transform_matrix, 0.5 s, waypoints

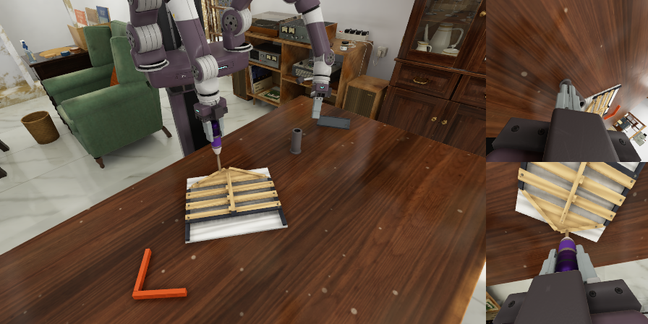R 434 -95 950, 3 0 -100, 24 -97 0, 35. L 430 348 888, 34 -34 -87, 76 -45 48, 2. Base. Camera 1147 -330 1423, -71 33 -63, 46 89 -5
right matrix: 0.971 0.237 0.031 0.434 0.237 -0.972 0.003 -0.095 0.031 0.004 -1.000 0.950; gripper: 0.035
left matrix: 0.558 0.755 0.345 0.430 0.823 -0.452 -0.343 0.348 -0.103 0.475 -0.874 0.888; gripper: 0.002
base: 0.000 0.000 0.000

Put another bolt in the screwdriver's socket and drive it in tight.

right matrix: 0.971 0.236 0.031 0.434 0.236 -0.972 0.009 -0.095 0.032 -0.001 -0.999 0.946; gripper: 0.000
left matrix: 0.099 0.924 0.368 0.448 0.853 0.112 -0.509 0.296 -0.512 0.365 -0.778 0.912; gripper: 0.000
